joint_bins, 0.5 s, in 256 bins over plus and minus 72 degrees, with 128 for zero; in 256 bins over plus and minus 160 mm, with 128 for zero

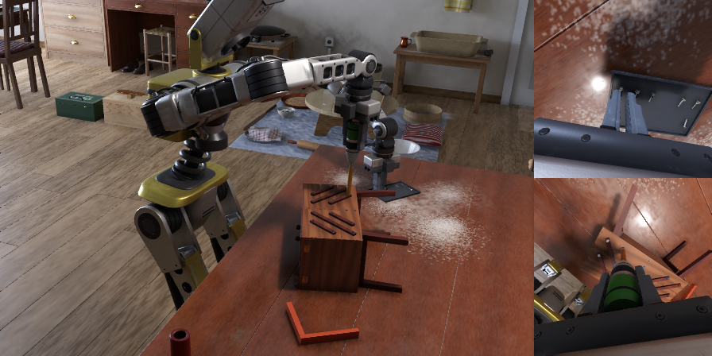R joints 115 -2 -100 72 -63 88 -2, 431 73 303, 0 0 -100, 95 -30 0, 37. L joints 66 74 -92 93 -98 66 168, 392 429 19, 0 0 -100, 53 85 0, 9. Torso joints 396. Base. Camera 987 -1351 885, -45 79 -41, 86 50 2

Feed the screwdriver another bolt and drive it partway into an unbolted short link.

128 128 128 128 128 128 128 0 128 128 128 128 128 128 128 22 128 128 128 128
